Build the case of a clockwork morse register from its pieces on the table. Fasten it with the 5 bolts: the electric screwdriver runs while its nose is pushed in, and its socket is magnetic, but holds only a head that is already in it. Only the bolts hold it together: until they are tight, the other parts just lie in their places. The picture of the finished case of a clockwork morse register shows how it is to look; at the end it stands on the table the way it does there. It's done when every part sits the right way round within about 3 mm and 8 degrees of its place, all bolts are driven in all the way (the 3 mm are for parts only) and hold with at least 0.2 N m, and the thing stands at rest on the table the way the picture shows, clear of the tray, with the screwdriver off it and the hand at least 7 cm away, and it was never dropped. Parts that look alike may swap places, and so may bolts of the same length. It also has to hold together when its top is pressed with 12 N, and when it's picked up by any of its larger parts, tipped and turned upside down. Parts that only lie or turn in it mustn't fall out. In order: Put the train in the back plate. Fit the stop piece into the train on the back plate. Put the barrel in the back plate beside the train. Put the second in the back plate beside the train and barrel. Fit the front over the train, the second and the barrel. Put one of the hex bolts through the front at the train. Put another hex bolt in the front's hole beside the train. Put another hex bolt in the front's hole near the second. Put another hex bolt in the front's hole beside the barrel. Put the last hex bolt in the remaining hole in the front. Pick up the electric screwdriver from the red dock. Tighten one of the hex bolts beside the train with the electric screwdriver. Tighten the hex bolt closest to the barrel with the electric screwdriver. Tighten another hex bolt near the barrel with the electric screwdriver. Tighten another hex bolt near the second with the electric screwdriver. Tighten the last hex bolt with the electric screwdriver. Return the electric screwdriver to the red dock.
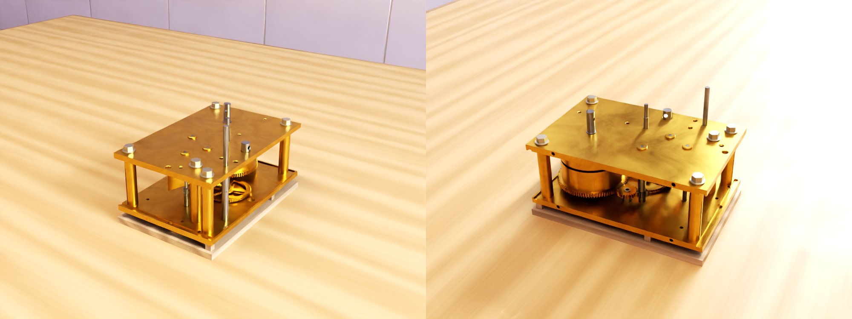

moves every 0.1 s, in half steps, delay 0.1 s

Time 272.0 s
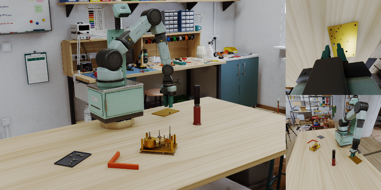C513 R536647781500600499428500569024e514510778

R504534504
R502524502
R500516502
R500510500502500500496
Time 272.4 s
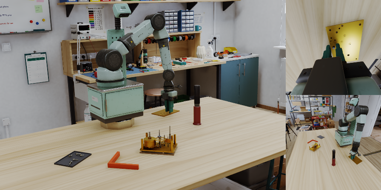C513 R537655782500600499428500569018e518517779

R500506500
R500506500500500500497
hold
R500502500
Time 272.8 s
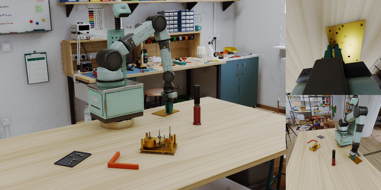C513 R537657782500600500428500569011e520518778

R500502500
R500504500
R500504500
R500504500500500500488
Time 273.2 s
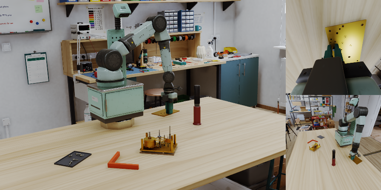C513 R537657782500600500428500569011e520519778

hold
hold
hold
hold
hold
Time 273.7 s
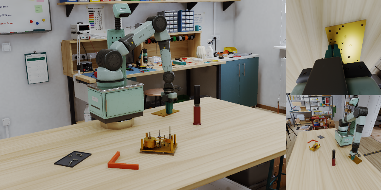C513 R537657782500600500428500569007e520518778

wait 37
R500502500
R500496500
R500488500
R500474500
R500462502
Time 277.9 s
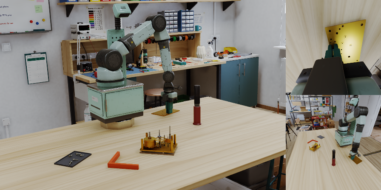C513 R537656782500600499428501569007e519518779

R500448502e477460488
R500446500
R502446498
R505450492502496500500
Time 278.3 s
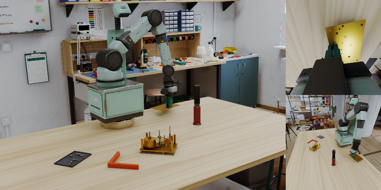C513 R537646782500600499428501569007e514510778

R510452477502490500500
R515458463502484502500
R520464450502478500500
R519470442500476500500
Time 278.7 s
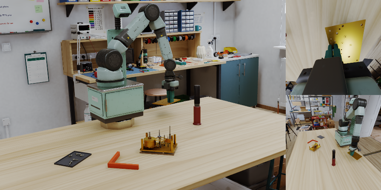C513 R539637776500600500422500562007e510503773

R521474436500474500500
R521478436502474502500
R519480436502474502500
R519480434500474500500
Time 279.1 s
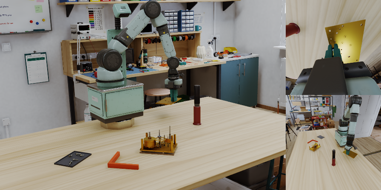C513 R544633762501600500411501545007e512499762

R515480435500476500500
R511482437500476502500
R510484433500476502500
R511486435500476502500
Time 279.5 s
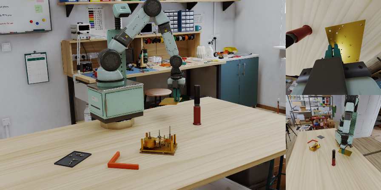C513 R547629748501600499404501527007e513496751

R509486435500476502500
R508486433500476500500
R506488433502476500500
R504488433500478502500
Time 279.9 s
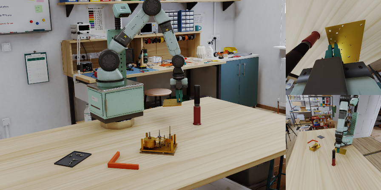C513 R548627733502600499400502509007e513494739

R502488430500478502500
R500488430500476502500
R498488432500476502500
R498490432500478502500
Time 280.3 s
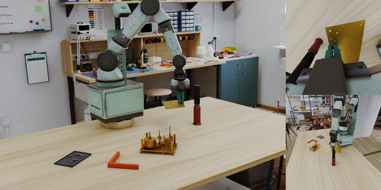C513 R549625718502600499400502491007e512494727

R496490432500478502500
R494492432498478504500e488502447
R494492432498478502500
R492494432500478502500
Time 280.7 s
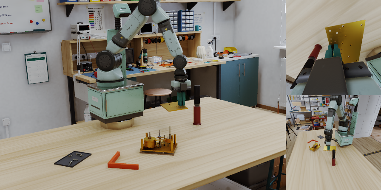C513 R548624703501600498404501473007e509494716

R488492433500478502500
R486492433498478502500
R486492431498478502500
R484494433500478504500
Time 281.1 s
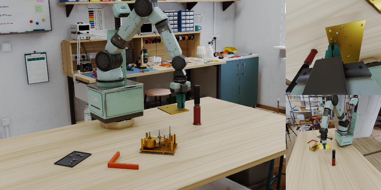C513 R545623689501600498410500457007e506494705

R485494435498478502500
R482494433498478502500
R481494435498480502500
R478496432498478502500
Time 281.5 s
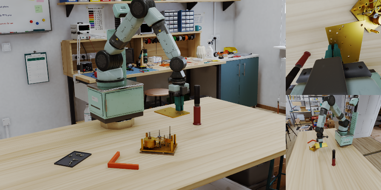C513 R542623674501600498418499442007e501496696

R481496435498478502500
R479494436498478504500
R475496436498478504500
R473498438500480502500
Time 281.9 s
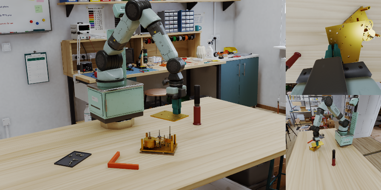C513 R537623660500600497429498429007e496498687

R471498436498480502500
R471498438498478502500
R469500438498478504500
R467500441498478502500
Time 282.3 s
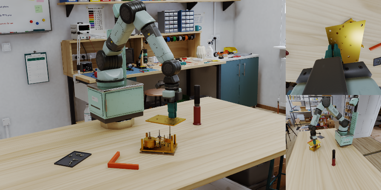C513 R530623647500600497442498418007e489500679

R465500441498478502500
R463502439498478502500
R465504443498480502500
R461506445498480504500
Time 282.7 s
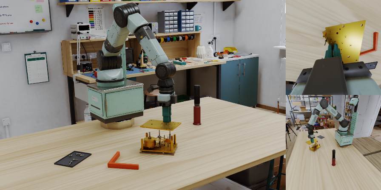C513 R523625634500600497457497410007e482504671

R464506449496480502500
R470508458496484502500
R475506464498488502500
R484504473498490502500
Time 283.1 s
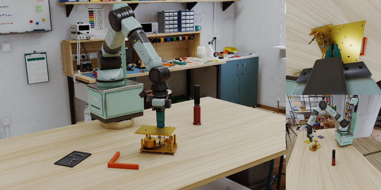C513 R516627624499600496469496405007e477508665

R487502483
R493498491498496502500
hold
R500496498498500500500
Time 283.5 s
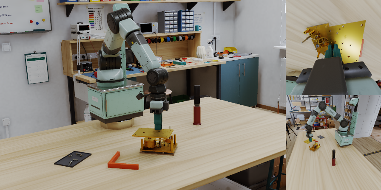C513 R513628621499600496474496404007e475510663

hold
hold
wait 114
R500496502
R503496508
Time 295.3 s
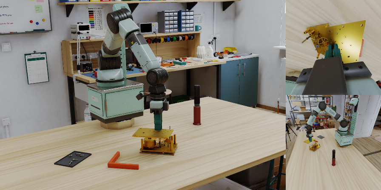C513 R513628621499600496473496404007e474510663

R503496516498498502500
R506496522
R506496530496498504500
R509496539
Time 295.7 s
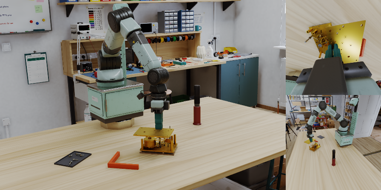C513 R514628625498600496474496403007e476509664

R512496543498498504500
R512496543498498504500
R511498537
R509498531496500502500
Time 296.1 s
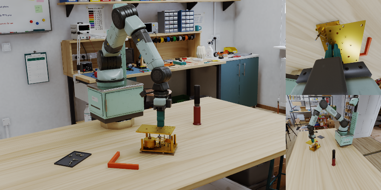C513 R517628634496600495476494403007e480506669

R504496522498500504500
R505496514
R503498508
hold
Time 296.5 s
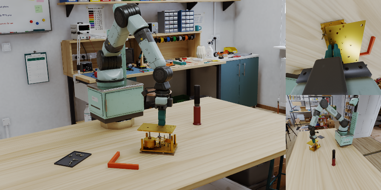C513 R518629638495600495476494403007e483504671

hold
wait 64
R500494502496500500500
R502496506
R503496510
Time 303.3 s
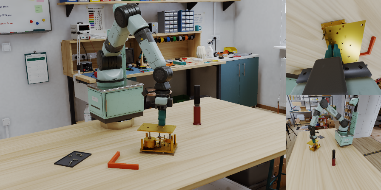C513 R518629638495600495476494403007e483504672

R503496516
R506496522
R508498523
R507496517
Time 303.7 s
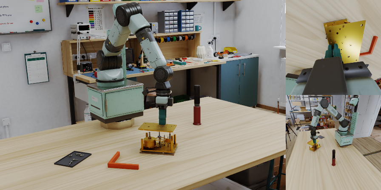C513 R519629642495600494476493403007e485503673

R505496512
R502496506
hold
R500494500
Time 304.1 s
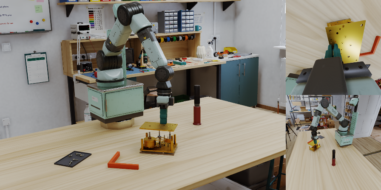C513 R520629645495600494476493403007e486502675

hold
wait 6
R500498500
R498500500500500502500
R498502500
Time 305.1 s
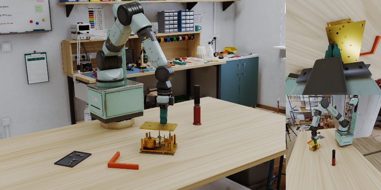C513 R520629645495600494476493403007e486502675

R500502498
R500500498
R500500500
hold
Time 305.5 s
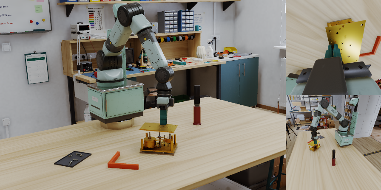C513 R520630645495600495476494403007e487503674

hold
R498496498
hold
hold
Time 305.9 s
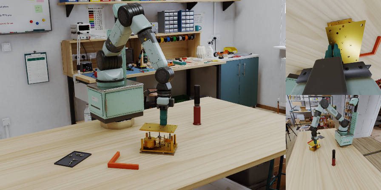C513 R520631645495600495476494403007e487504674

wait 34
R500498500
R500500500
R498502500
R498502498
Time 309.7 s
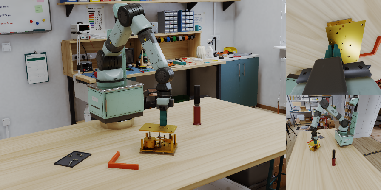C513 R520631645495600495476494403007e487504674

R500504500496500500500
R500504500
R500504500
R500502498
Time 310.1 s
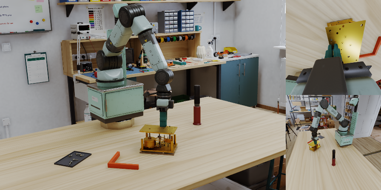C513 R520633645495600494476493403007e488505674

R500500498
R500500500
hold
hold
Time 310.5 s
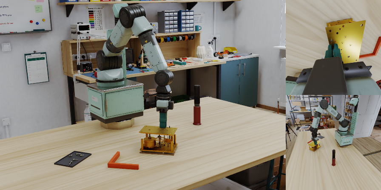C513 R520634645495600494476493403007e489505673

hold
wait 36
R500494500
R500490500
R500490498
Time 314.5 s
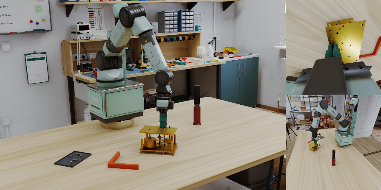C513 R520634645495600494476493403007e489505673

Re492500495
hold
hold
hold
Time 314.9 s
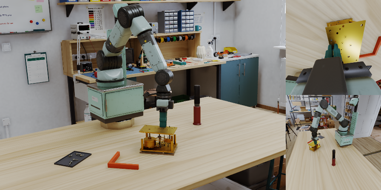C513 R520633645495600494476493403007e487505672

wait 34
R500496500
R502498500500500502500
R502500500
R500502498
hold
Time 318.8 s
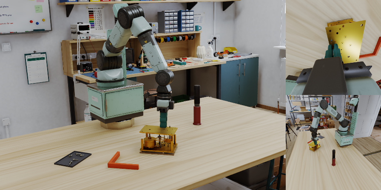C513 R520634645495600495476494403007e487506672

hold
R500496500
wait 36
R500498498
R500500498498500500500
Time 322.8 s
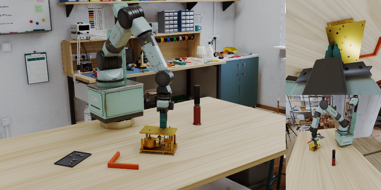C513 R520634645495600495476494403007e487506672

R498500500498500498500
R498502500498500496500
R498504498500500496500
R500506498
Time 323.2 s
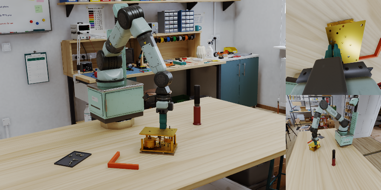C513 R520636645497600495476494403007e487506671

R500506498
R500504500498500500500
R498504500
R498504500
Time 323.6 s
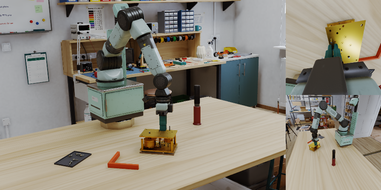C513 R520638645498600496476495403007e486508670

R500504498
R502502498
R500502500
R500500500
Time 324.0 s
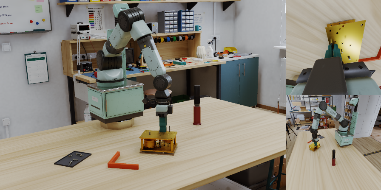C513 R520639645498600496476495403007e487509669

hold
hold
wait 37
R500498500
R500500500
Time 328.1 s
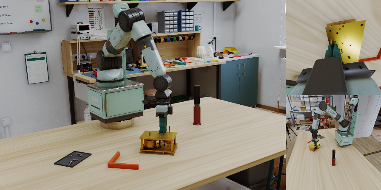C513 R520640645498600496476495403007e487509669

R500502500
R500502500
hold
hold
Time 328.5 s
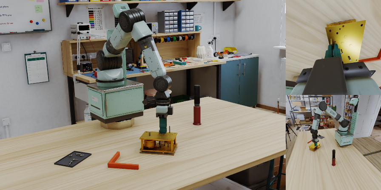C513 R520640645498600495476495403007e488510669

hold
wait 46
R500502498500500500514
R500498498500500500507
R500496500
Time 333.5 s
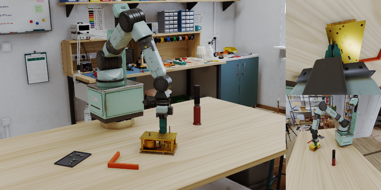C513 R520640645498600495476495403007e488510669

hold
hold
hold
hold
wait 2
